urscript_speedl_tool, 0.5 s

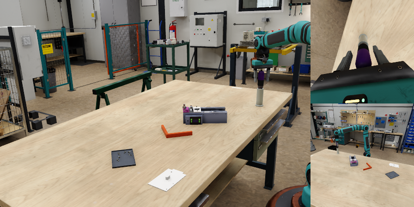R 626 435 1763, 1 100 -1, -100 1 -5, 62. Base. Camera 1361, -1 30 95, 100 5 0

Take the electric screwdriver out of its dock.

speedl(in_tool([0.000, 0.001, -0.001, 0.00, 0.00, 0.00]), a=5)
rq_move(227)
set_base([0.000, 0.000, 0.000])
